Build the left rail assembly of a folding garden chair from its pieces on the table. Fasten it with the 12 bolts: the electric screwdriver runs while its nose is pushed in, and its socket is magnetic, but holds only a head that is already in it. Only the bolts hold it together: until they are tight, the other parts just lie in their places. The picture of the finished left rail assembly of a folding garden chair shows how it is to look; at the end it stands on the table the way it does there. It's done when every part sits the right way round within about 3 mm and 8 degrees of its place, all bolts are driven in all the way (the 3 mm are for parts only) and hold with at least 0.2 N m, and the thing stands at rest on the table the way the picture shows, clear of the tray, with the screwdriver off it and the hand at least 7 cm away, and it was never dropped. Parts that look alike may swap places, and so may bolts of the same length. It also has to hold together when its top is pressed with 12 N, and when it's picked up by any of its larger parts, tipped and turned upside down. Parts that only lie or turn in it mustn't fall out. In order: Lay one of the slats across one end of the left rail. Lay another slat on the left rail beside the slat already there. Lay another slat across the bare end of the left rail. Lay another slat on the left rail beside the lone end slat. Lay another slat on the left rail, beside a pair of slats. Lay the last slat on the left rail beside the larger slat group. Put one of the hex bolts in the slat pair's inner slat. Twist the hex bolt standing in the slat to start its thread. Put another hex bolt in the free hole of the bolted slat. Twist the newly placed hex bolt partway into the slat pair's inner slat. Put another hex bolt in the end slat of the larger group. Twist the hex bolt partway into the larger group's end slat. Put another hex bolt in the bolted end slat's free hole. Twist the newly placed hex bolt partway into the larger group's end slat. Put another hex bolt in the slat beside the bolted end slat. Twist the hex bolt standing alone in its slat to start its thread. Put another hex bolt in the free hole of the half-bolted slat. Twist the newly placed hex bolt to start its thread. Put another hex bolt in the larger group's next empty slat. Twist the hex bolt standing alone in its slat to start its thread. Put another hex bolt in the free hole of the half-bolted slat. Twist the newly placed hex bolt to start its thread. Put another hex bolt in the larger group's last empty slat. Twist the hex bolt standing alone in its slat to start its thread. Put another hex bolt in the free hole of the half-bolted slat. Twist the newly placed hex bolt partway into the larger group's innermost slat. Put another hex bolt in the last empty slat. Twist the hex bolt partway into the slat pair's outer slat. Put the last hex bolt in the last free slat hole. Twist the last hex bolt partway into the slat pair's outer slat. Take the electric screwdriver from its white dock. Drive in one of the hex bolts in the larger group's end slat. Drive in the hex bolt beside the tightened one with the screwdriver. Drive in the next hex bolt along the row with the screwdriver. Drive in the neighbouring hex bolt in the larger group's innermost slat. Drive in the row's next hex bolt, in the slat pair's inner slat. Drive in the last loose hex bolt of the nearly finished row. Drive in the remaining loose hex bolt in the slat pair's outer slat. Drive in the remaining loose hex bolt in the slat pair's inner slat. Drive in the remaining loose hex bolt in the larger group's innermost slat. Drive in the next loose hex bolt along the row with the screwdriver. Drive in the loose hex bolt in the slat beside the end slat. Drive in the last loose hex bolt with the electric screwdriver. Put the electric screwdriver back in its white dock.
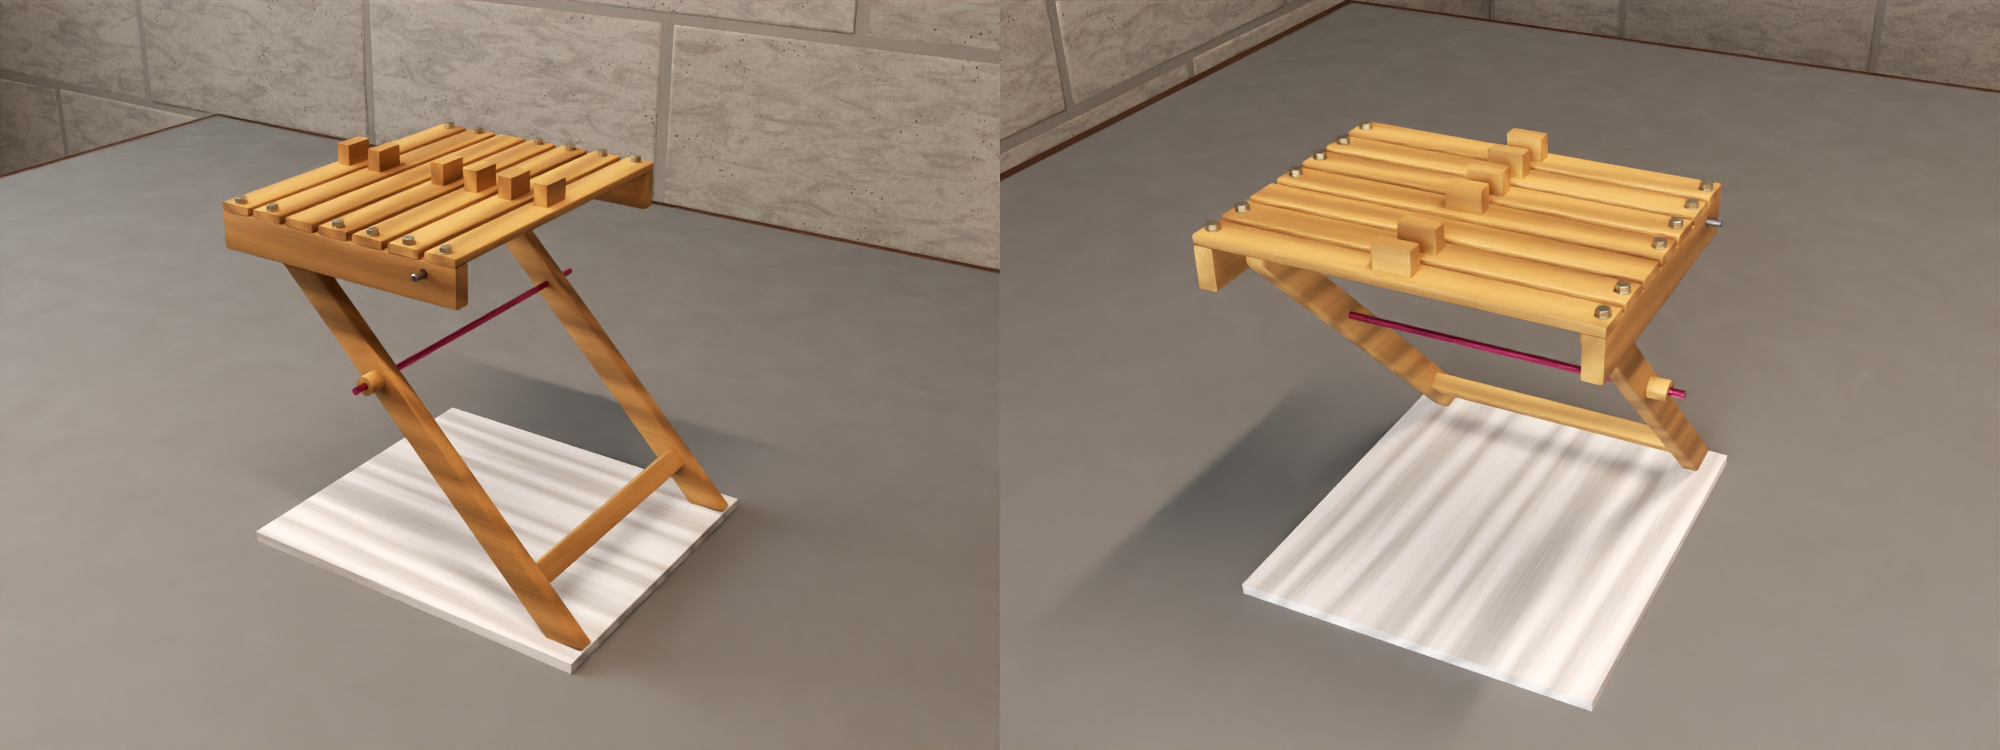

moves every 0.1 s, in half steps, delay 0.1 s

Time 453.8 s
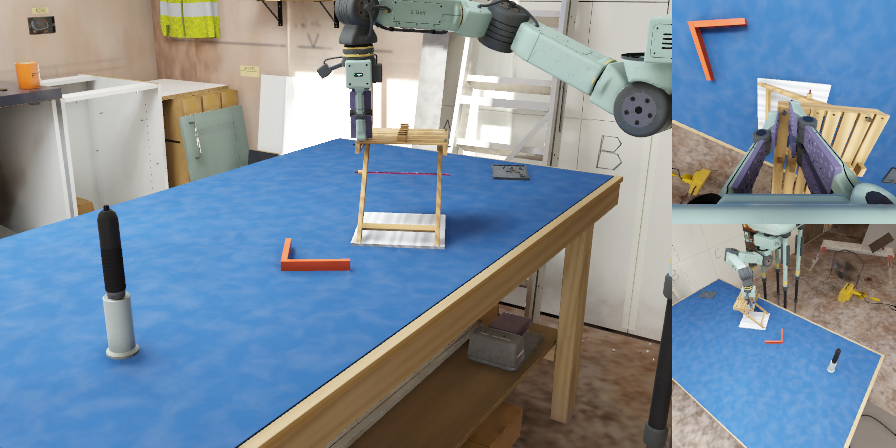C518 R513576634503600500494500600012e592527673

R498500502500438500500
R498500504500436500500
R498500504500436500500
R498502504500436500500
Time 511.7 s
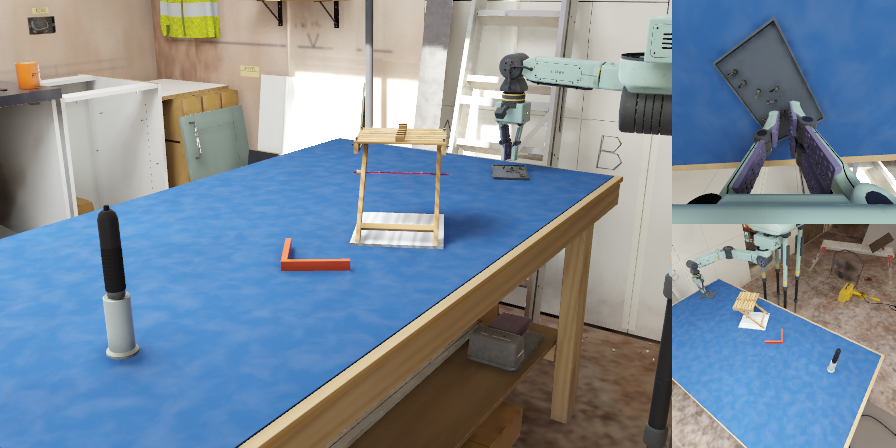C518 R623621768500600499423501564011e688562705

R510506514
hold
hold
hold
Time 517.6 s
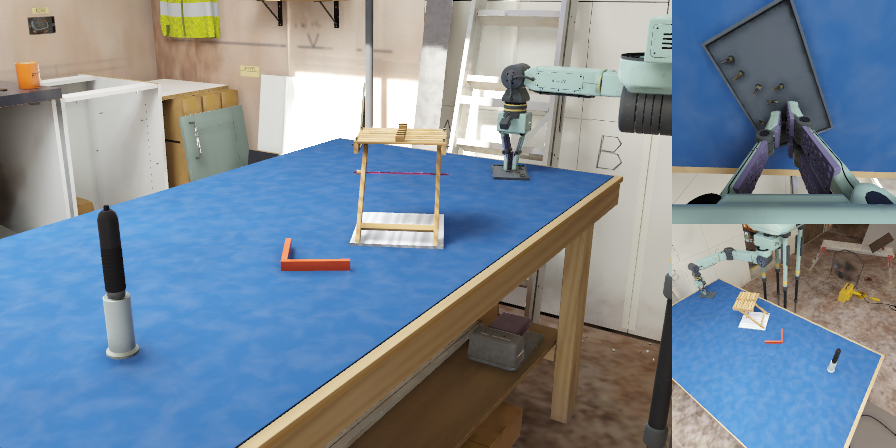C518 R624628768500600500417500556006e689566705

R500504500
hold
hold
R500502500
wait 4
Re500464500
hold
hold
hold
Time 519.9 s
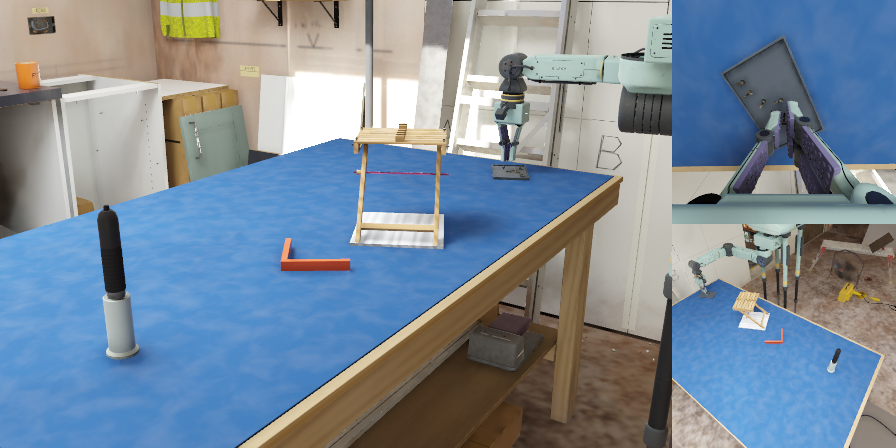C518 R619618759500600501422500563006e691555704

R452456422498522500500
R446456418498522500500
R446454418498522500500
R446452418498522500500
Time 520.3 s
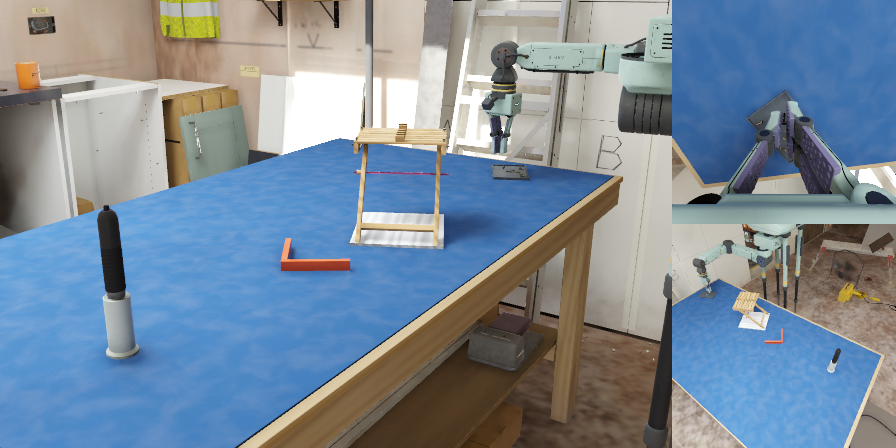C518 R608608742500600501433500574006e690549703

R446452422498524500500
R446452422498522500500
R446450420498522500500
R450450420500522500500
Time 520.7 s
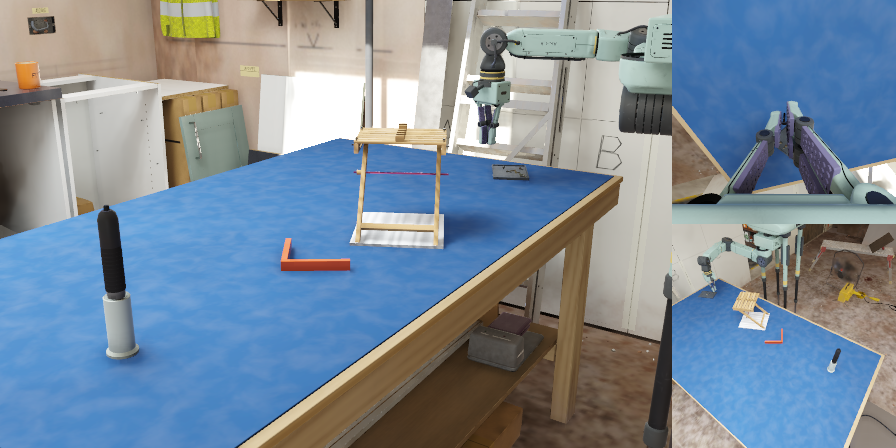C518 R597598726501600500446500584006e684542704

R450452418500522500500
R448452418498522502500
R446452420498522502500
R446452420498522500500
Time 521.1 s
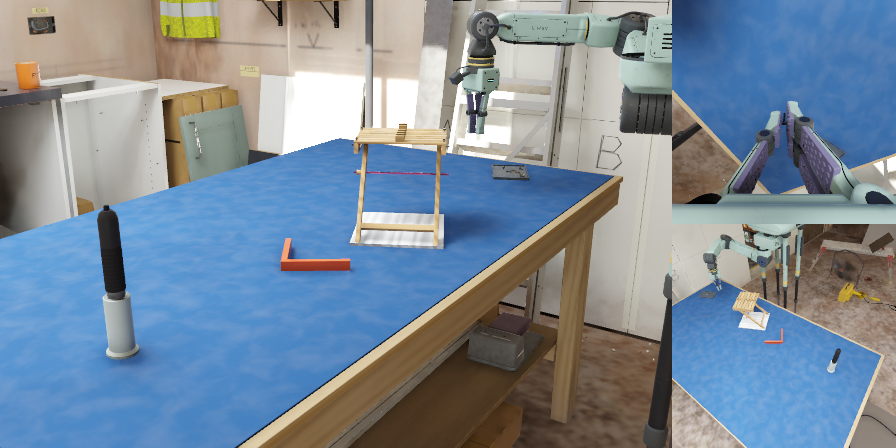C518 R587589711500600500459500591006e678535704

R446450418500524500500
R448450416500524500500e440480500
R446452414498522500500e434494504
R446460418498522500500
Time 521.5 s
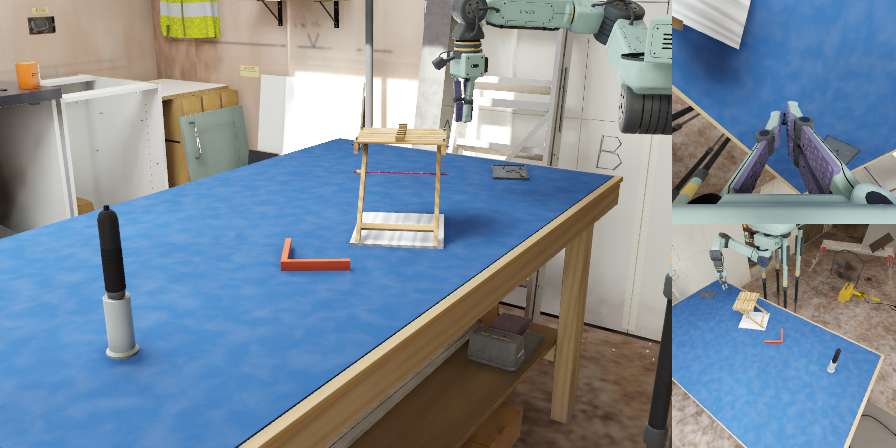C518 R576578693501600501475499597006e666528703

R446462420500522500500e426486496
R444470418500522502500e422496496
R442482414498524500500
R442492412498524500500e416496486
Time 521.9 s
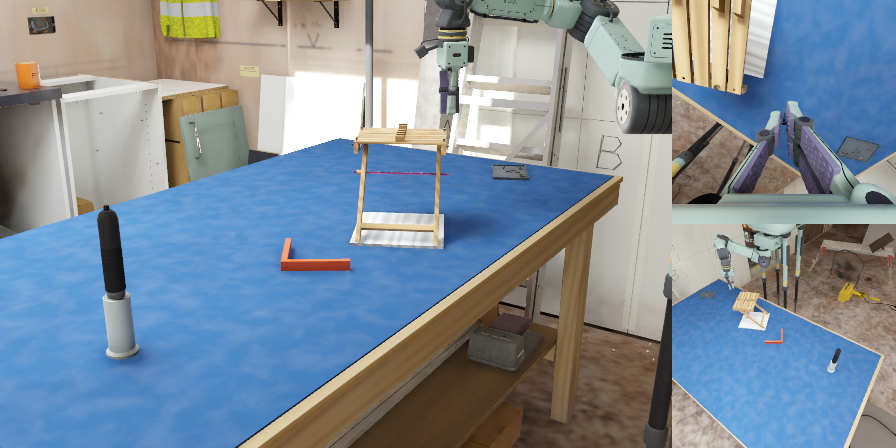C518 R562571673501600500494500600006e646524702

R444498412500524502500e414508486
R446502420500522502500
R450502428500520500500e430496476
R462500444500516500500e442508484
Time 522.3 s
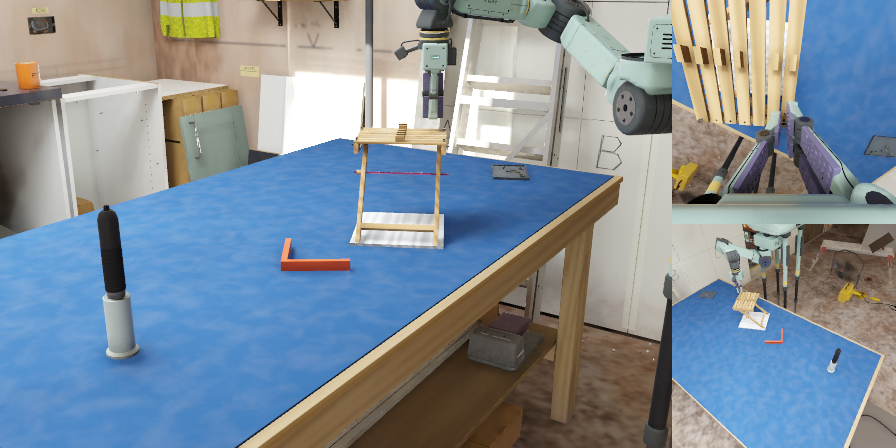C518 R552571658501600500508499600006e633524699

R476500460500512502500e458516492
R488500480
hold
hold
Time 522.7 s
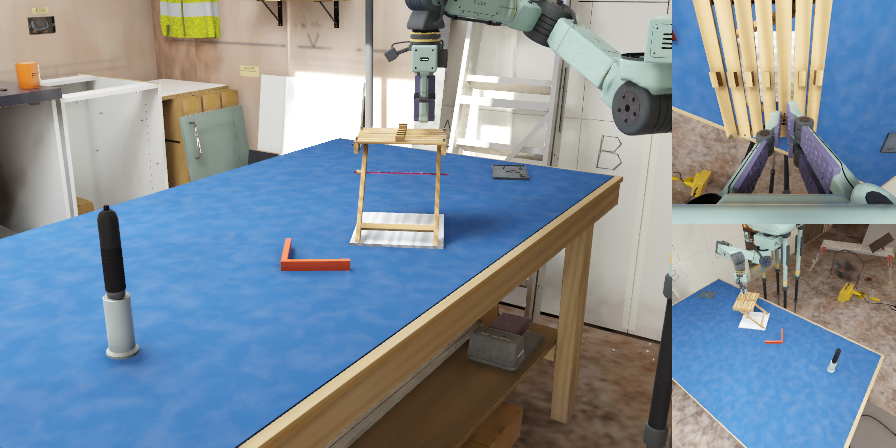C518 R547571651501600500515499599006e623526696

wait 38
R500502502
R500504504500498500500
R500510508500494500500
R498516510500490500500
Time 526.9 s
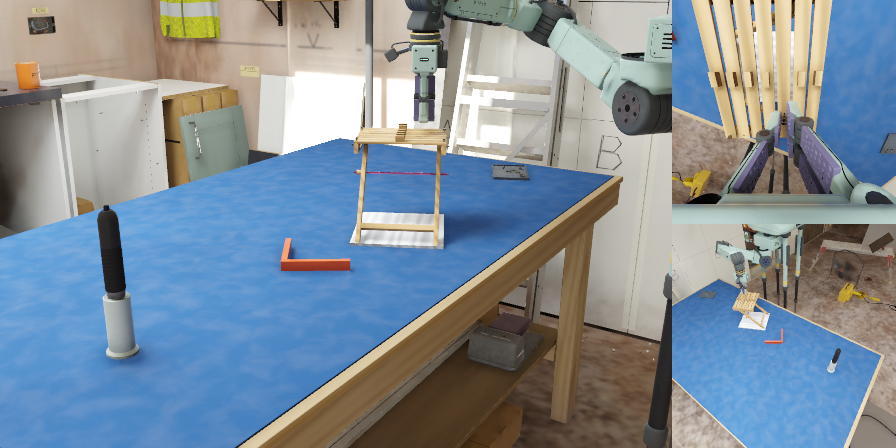C518 R547571651501600500515499599006e623526696

R500518510500490500500
R500518510500492500500
R500516506
R500512502500498500500
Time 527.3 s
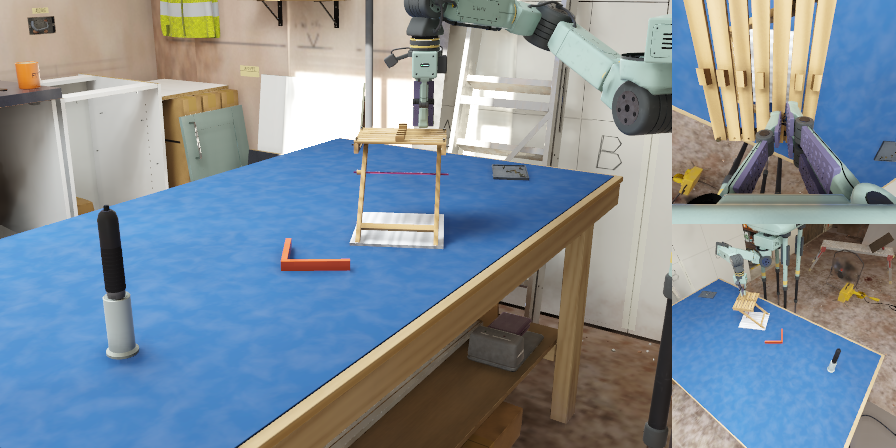C518 R547575654501600500508500600006e624529698

R500508500
R502506500
hold
R500500500500500500515
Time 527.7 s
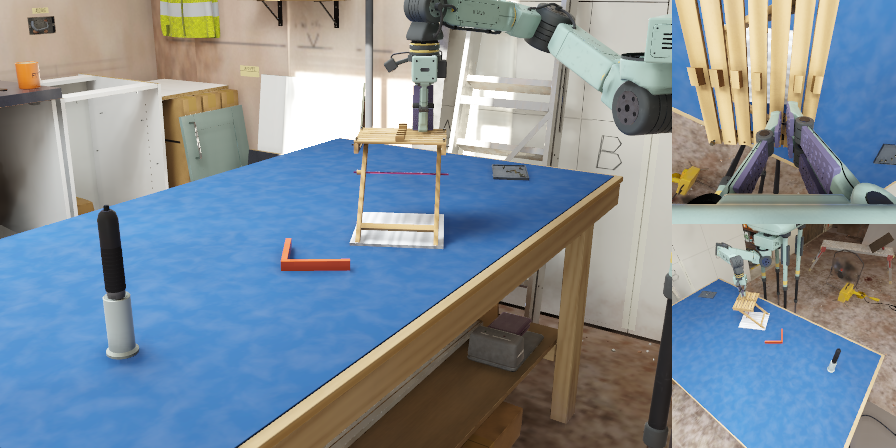C518 R548577654501600500507499600006e624530698

R498500500500500500506
hold
R500500500
hold
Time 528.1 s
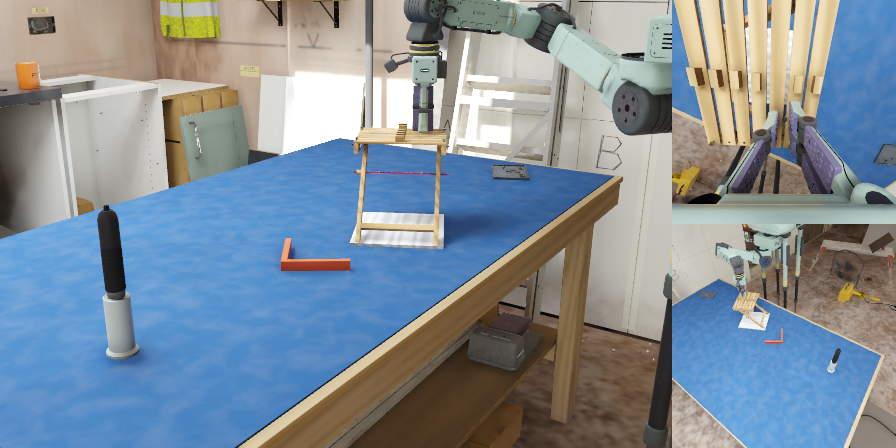C518 R547577654501600501507499600013e624530698

hold
hold
hold
hold
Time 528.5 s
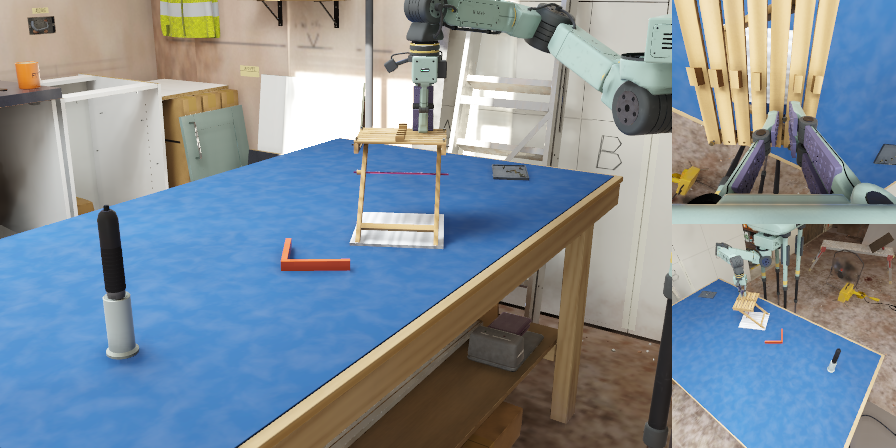C518 R547577654500600500507499600013e624530698

hold
hold
hold
hold
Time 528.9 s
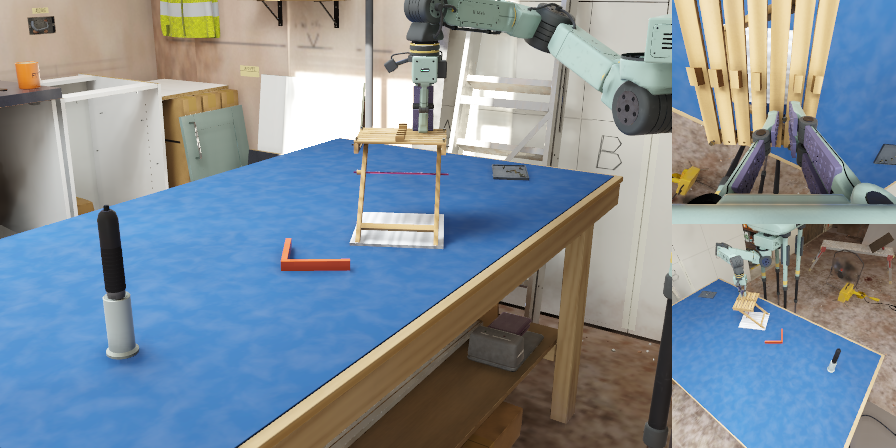C518 R547577654500600501507499600013e624530698

hold
hold
hold
R500498500
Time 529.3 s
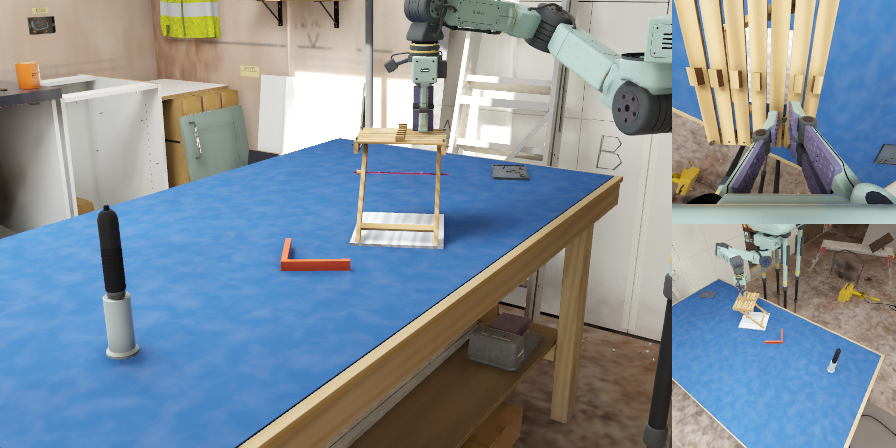C518 R547577654500600501507499600013e624530698

R500494500500498500500
R500490502500496500500
R500490500500486500500
R500492500500474500500
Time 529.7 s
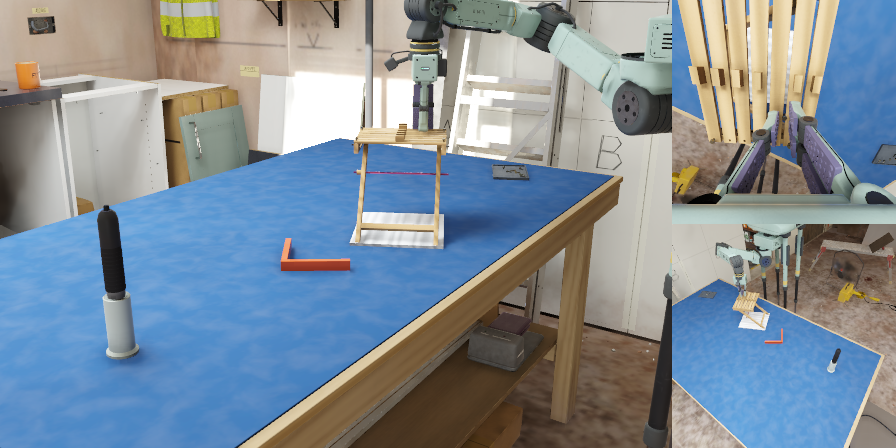C518 R547575654500600501505499600013e624530698

R500494500500456500500
R502496502500442498500
R502500504500430498500
R502502504500424500500
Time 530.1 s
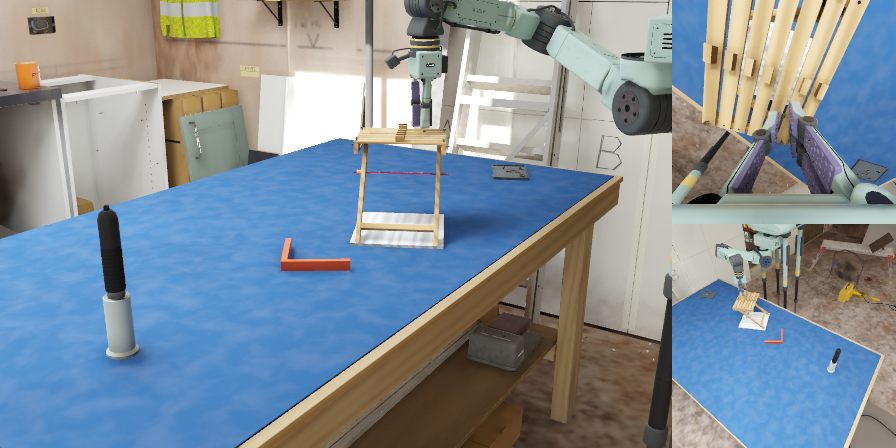C518 R548574654501600500471500596013e623533699

R502502504500420500500e500510504
R504500504500422500500e504496500
R504500504500422498500
R502500504500422500500e500504502
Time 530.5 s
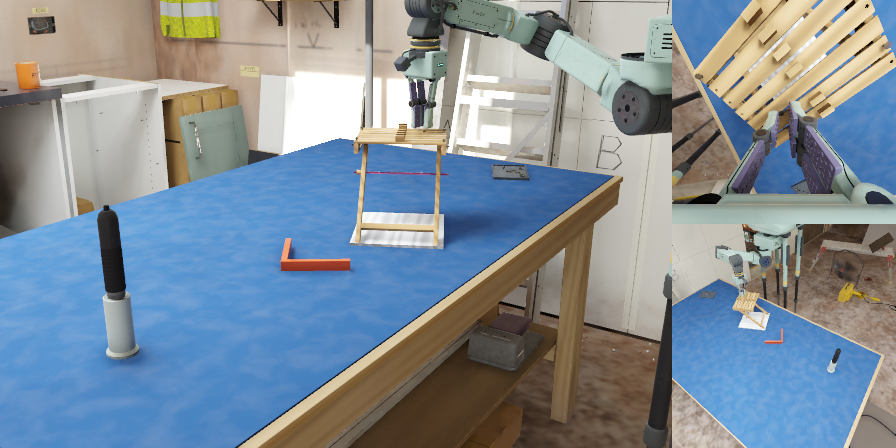C518 R548574655501600501423500564013e623535700

R500502504500432500500e506490498
R502500504502442500500
R502498502502458500500
R500500500500472500500
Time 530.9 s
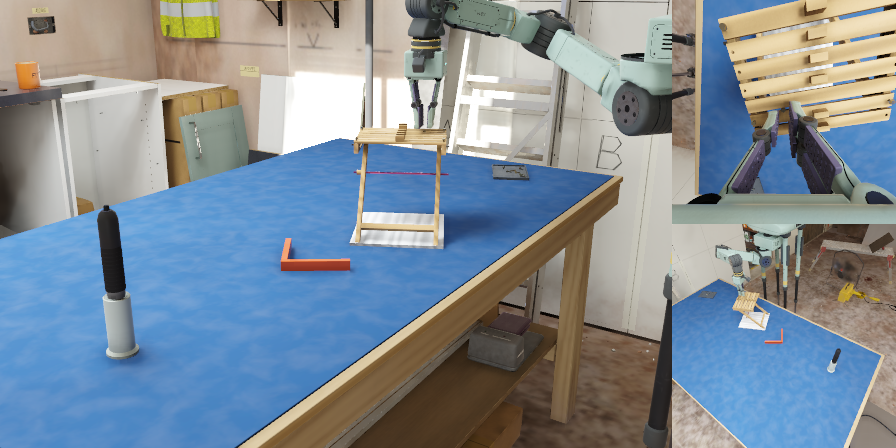C518 R549574656500600501402500522013e624535700

hold
R500500500500496500500
hold
hold
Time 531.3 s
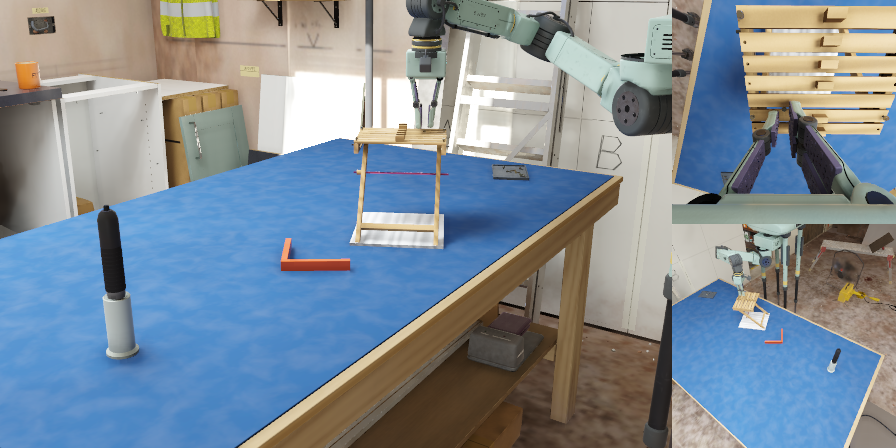C518 R549574656500600501401500514013e623535700

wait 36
R500502500
R500504500
R500508502
R500510502
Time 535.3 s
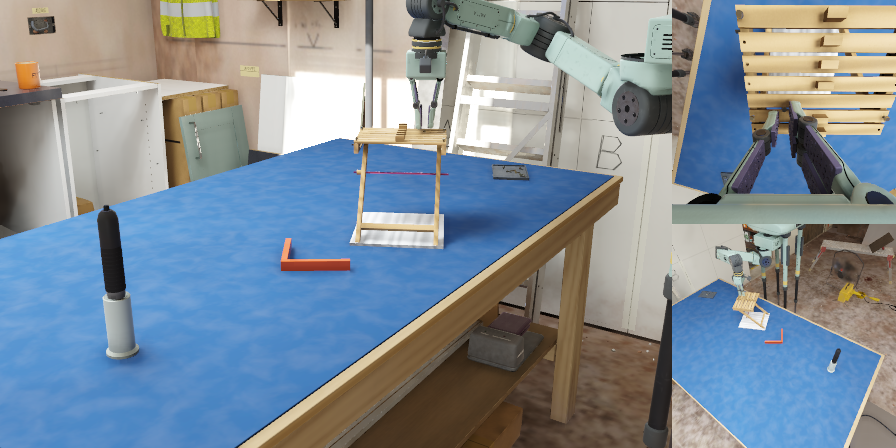C518 R548575656500600501401500514013e623535700

R500510500
R498506498
R498506500
R500504500
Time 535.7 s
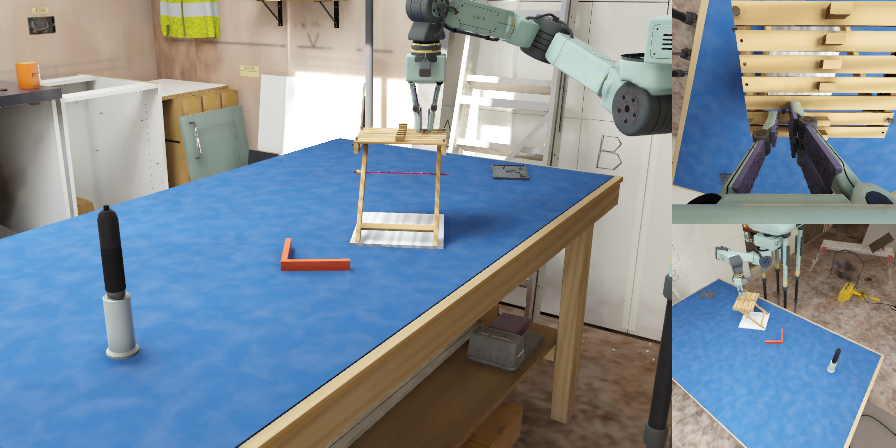C518 R548577656500600501401500514013e623536700

R502504500
hold
hold
hold
hold
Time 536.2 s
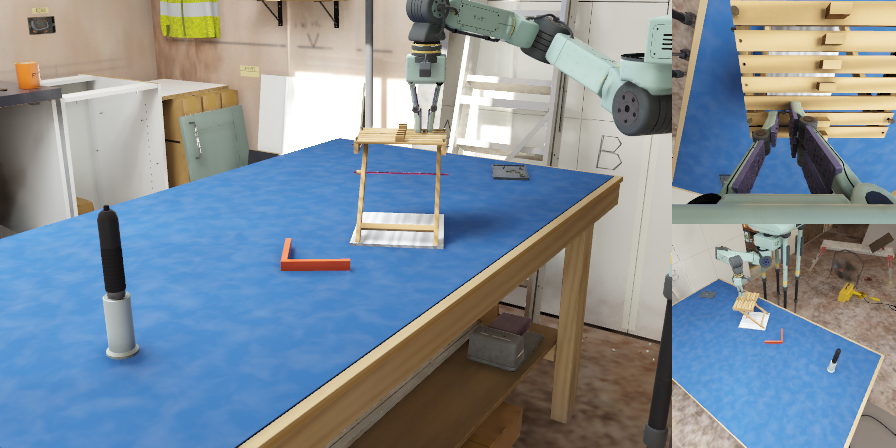C518 R548577656500600501401500514013e624536700

hold
hold
hold
hold
R500504500500500498487
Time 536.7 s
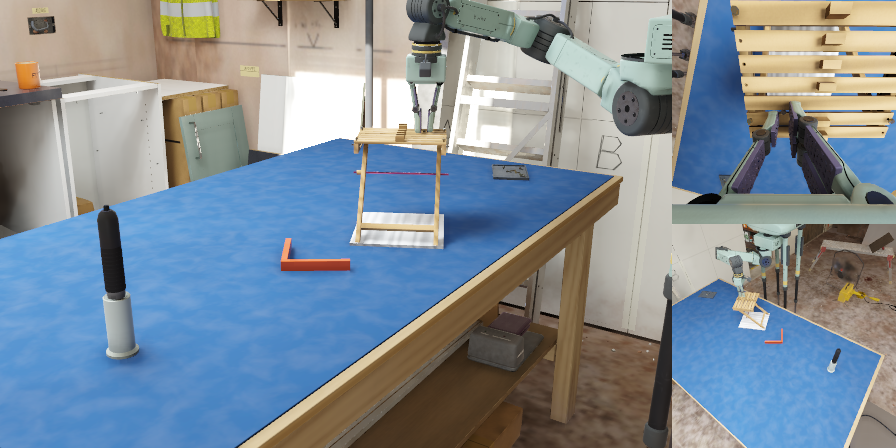C518 R548577656500600501401499514013e624537701

hold
hold
hold
hold
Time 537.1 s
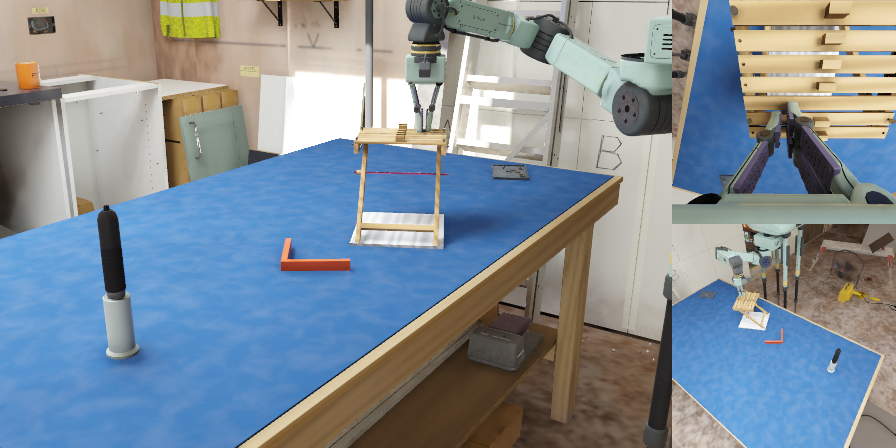C518 R548577656500600501401500514005e623537700

hold
hold
hold
hold
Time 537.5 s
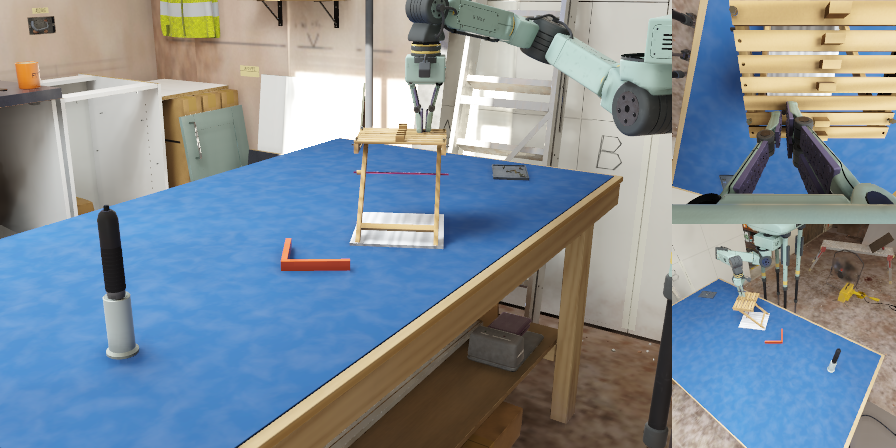C518 R548577656500600501401500514005e623537700

hold
hold
hold
hold
hold
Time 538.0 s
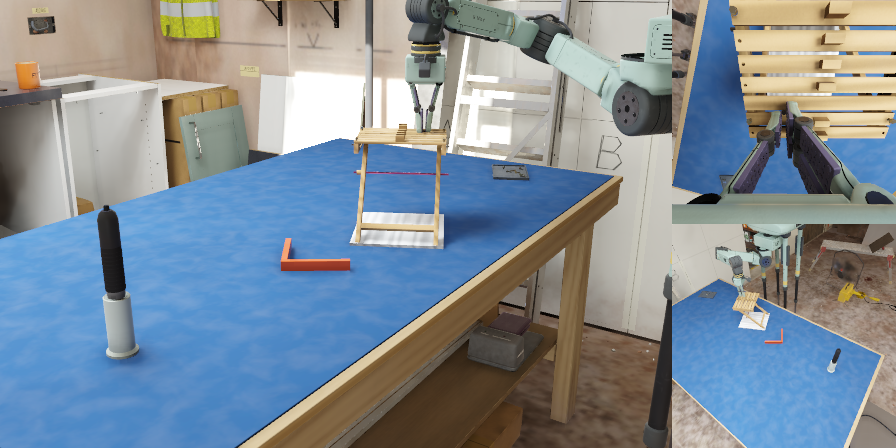C518 R548577656500600501401500514005e623537700

R502500500
R502496500
R500490500
R500486500
R500484500
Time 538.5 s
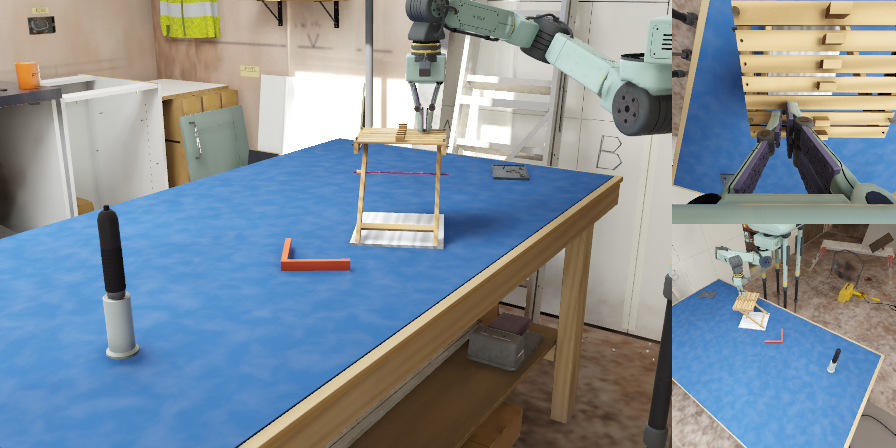C518 R548576656500600501401500514005e623536700

R500484500
R502482496500498500500
R506480484500490500500
R510480470502482500500
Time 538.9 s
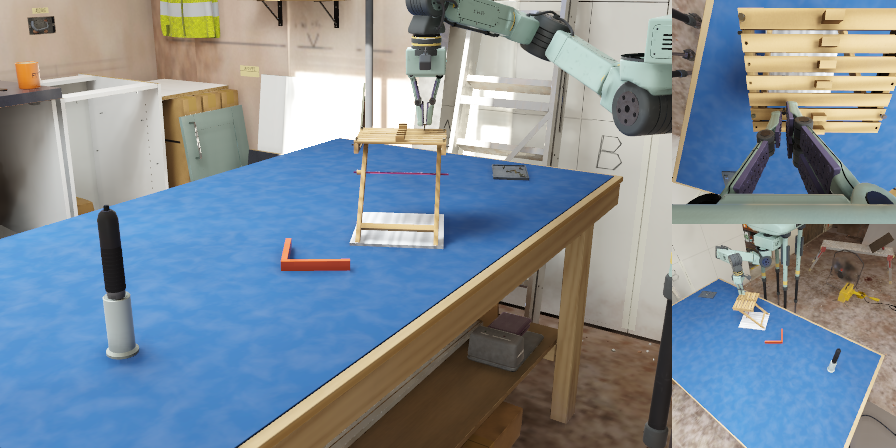C518 R549573655501600501401500514005e623534700

R516488454502474500500
R520496444502468500500
R520500438502464498500
R520502442500464498500
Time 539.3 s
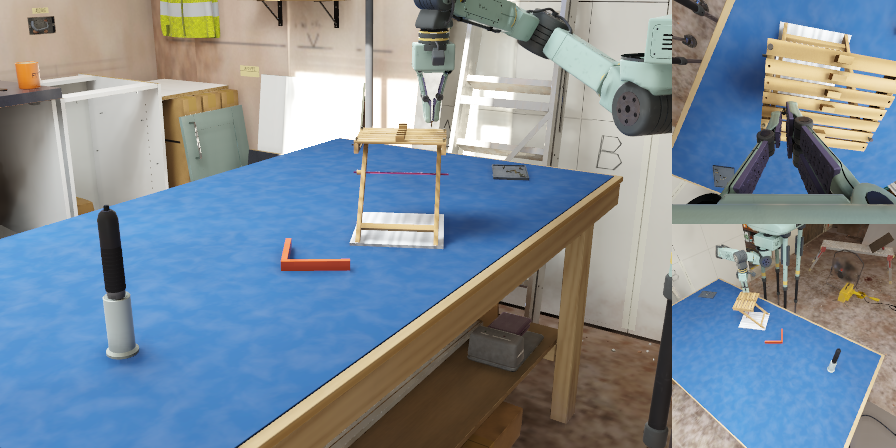C518 R552570645500600503400500492005e619533697

R516504452500470500500
R512506466500480500500
R506506480500490500500
R502506492
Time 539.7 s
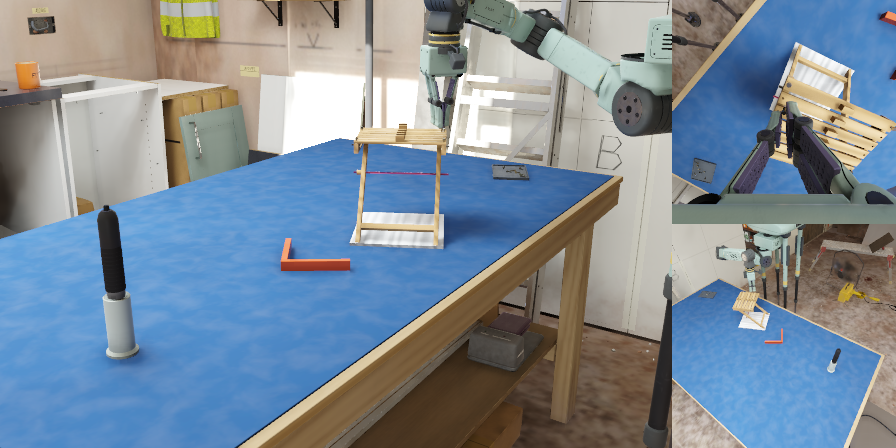C518 R555570636500600504403500474005e617533696

hold
hold
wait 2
R500500502500498500500e504492500
hold
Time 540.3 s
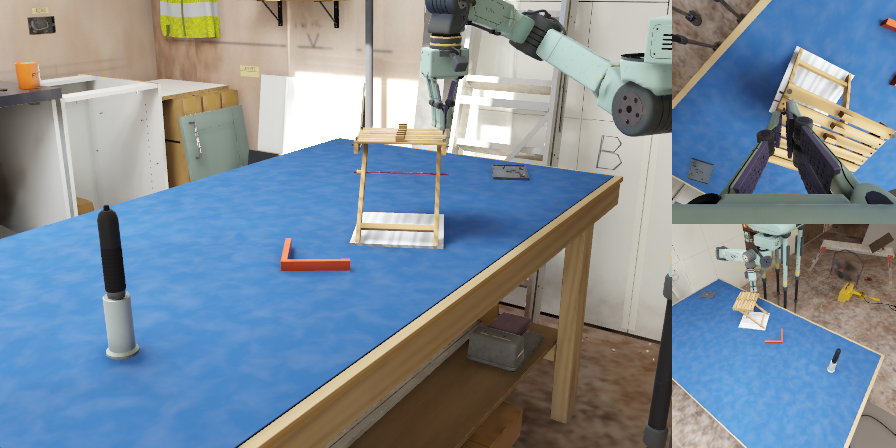C518 R555571635500600503404500473005e616534696

hold
hold
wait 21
R500502498
R500504498500500498500
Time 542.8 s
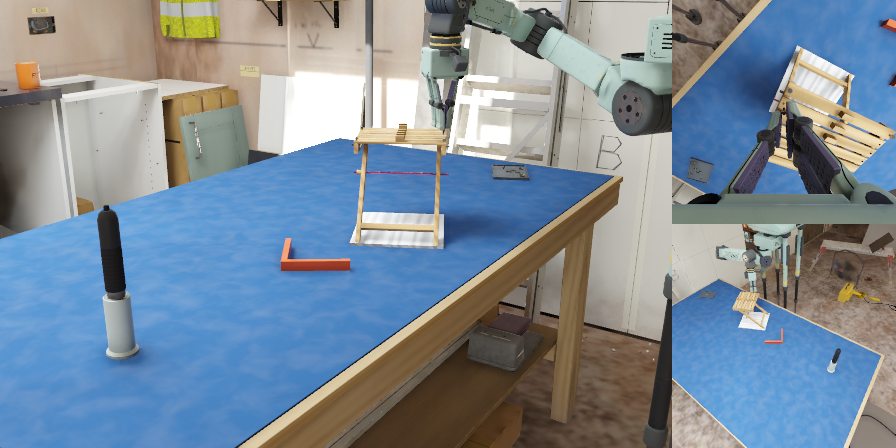C518 R555571635500600503404500472005e617533696

R502506498
R502508498
R502508498
R500506500500498500500
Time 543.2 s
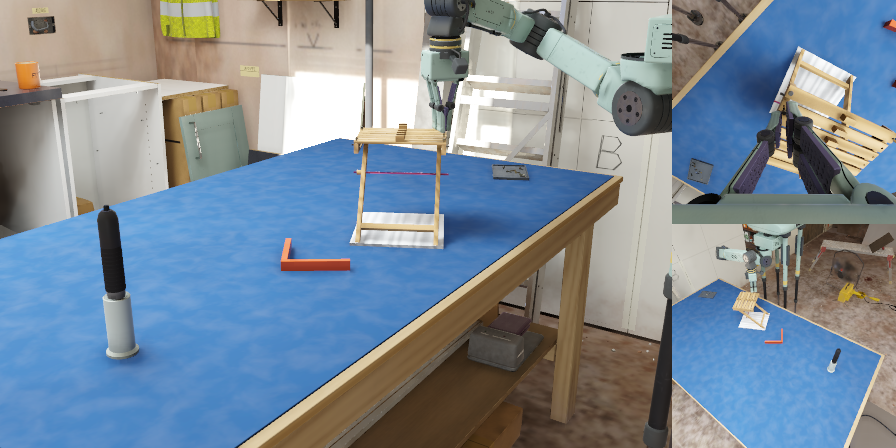C518 R556573635500600503404501472005e616533696

R500506500
R500506500
R500504500
R500504500
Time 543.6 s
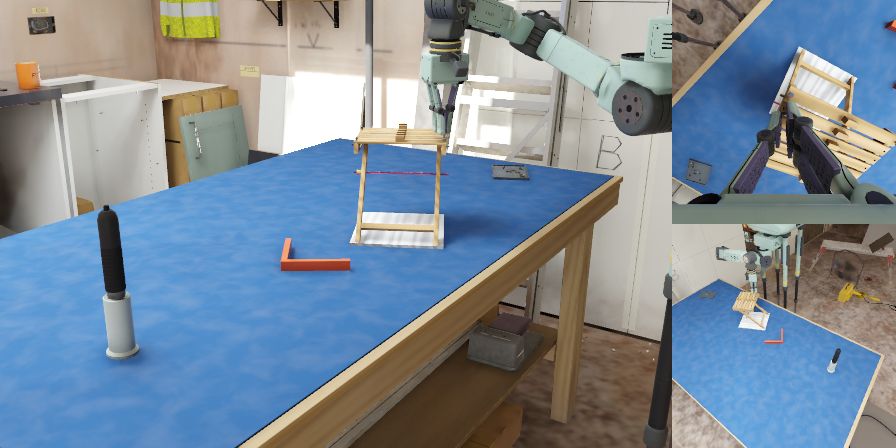C518 R556574635500600503404501472005e616534696

R500504500
R500504500
R500504500
R500504500
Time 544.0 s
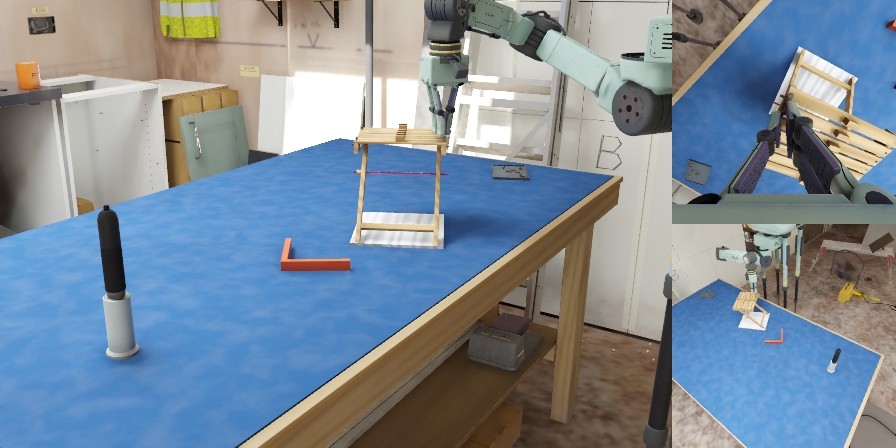C518 R556575635500600503404501472005e616534696

R500504500
R500504500
hold
hold
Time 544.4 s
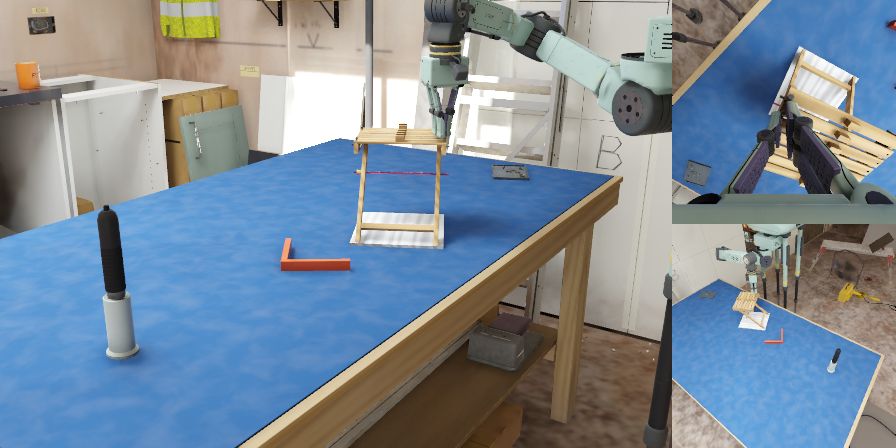C518 R556576635500600503404501472005e616534696

hold
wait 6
R498502502
hold
R500504502
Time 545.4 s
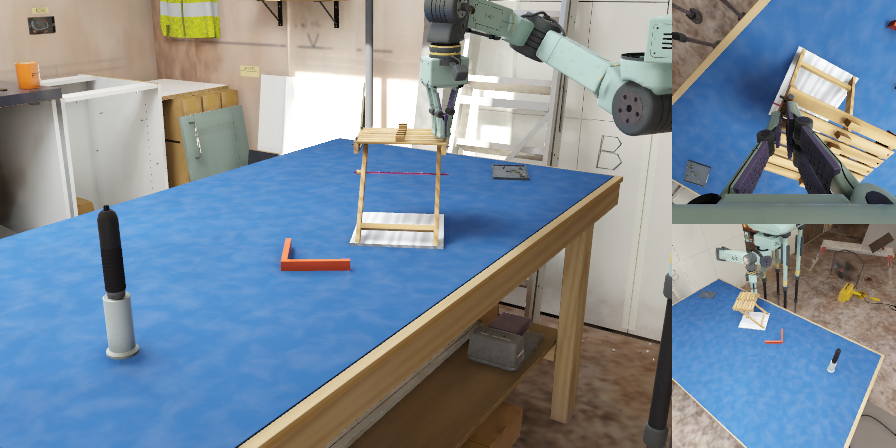C518 R555576635501600503404501472005e616535696

R502504500
R504504500
R502504498
R500504496
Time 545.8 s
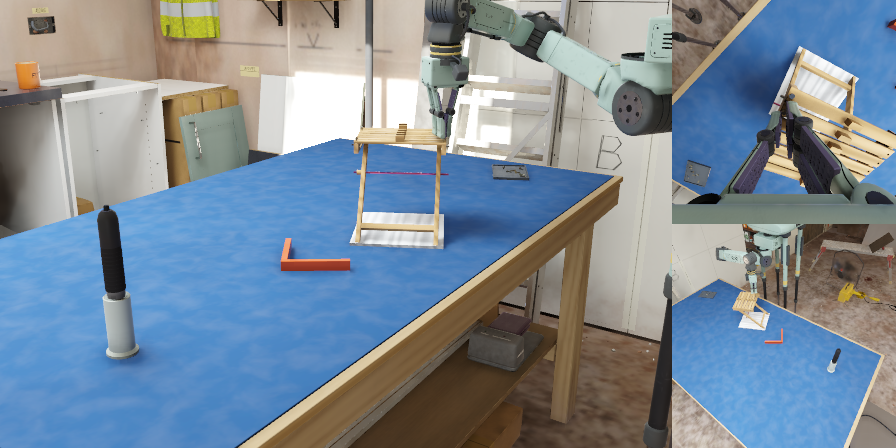C518 R556576635500600503404501472005e616535697

R498502496500500498500
R496504498
R496504502
R498504504
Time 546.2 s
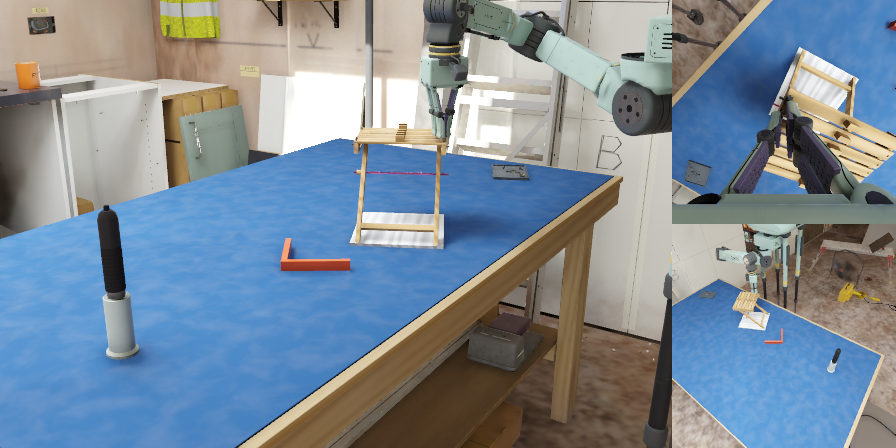C518 R555576634501600503404502472005e616535696

R500502506
R504504504
hold
R504502498
